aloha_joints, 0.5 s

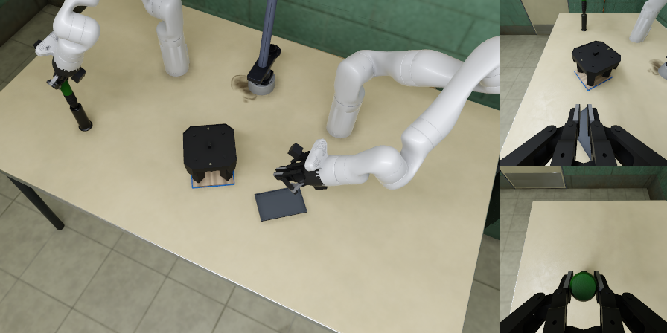R joints -2 18 -7 109 40 62 64, 441 -473 997, 0 -54 -84, -100 0 0, 31. L joints -65 51 -70 106 -3 55 95, 445 264 985, 0 -76 -64, -100 0 0, 10. Camera 1017 433 1987, -47 -22 -85, -43 90 1
[-1.132, 0.897, -1.227, 1.849, -0.052, 0.960, 1.659, 0.12, -0.036, 0.318, -0.117, 1.896, 0.690, 1.090, 1.111, 0.36]

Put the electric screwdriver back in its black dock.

[-1.133, 0.897, -1.227, 1.849, -0.052, 0.960, 1.659, 0.12, -0.033, 0.337, -0.112, 1.920, 0.705, 1.057, 1.082, 0.00]
